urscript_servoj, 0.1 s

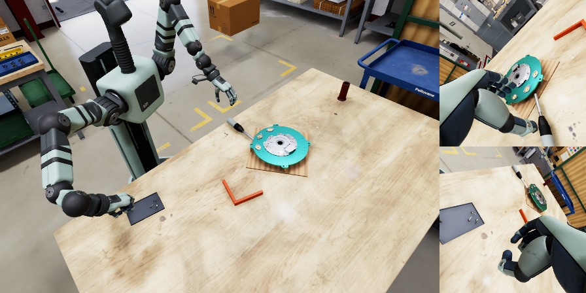R joints 155 51 -29 66 -42 -80 -81, 409 -512 195, 0 0 -100, 30 95 0, 7, tips 14 25 91, 15 54 92, 6 36 62, -8 34 55. L joints 170 11 17 134 13 7 0, 459 138 214, 13 -7 -99, -98 11 -14, 64, tips 13 -1 104, 18 -78 105, 4 -78 105, -10 -78 102. Torso joints 627. Base. Camera 961 -759 983, -37 59 -72, 88 46 -7
servoj([2.7136, 0.8962, -0.5101, 1.1600, -0.7253, -1.4024, -1.4160]) # right
rq_move(231) # right
set_thumb([0.014, 0.025, 0.091]) # right
set_index([0.015, 0.054, 0.092]) # right
set_middle([0.006, 0.036, 0.062]) # right
set_ring([-0.008, 0.034, 0.055]) # right
servoj([2.9651, 0.1950, 0.2936, 2.3392, 0.2219, 0.1188, -0.0005]) # left
rq_move(52) # left
set_thumb([0.013, -0.001, 0.104]) # left
set_index([0.018, -0.078, 0.105]) # left
set_middle([0.004, -0.078, 0.105]) # left
set_ring([-0.010, -0.078, 0.102]) # left
set_torso([0.627])
set_base([0.000, 0.000, 0.0000])

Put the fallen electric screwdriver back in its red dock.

servoj([2.7135, 0.8953, -0.5097, 1.1606, -0.7253, -1.4028, -1.4156]) # right
set_index([0.015, 0.055, 0.092]) # right
set_middle([0.006, 0.037, 0.062]) # right
servoj([2.9555, 0.1350, 0.3011, 2.3673, 0.2847, 0.1729, 0.1912]) # left
rq_move(51) # left
set_thumb([0.013, -0.001, 0.105]) # left
set_middle([0.004, -0.077, 0.105]) # left
set_base([0.000, 0.000, 0.0004])
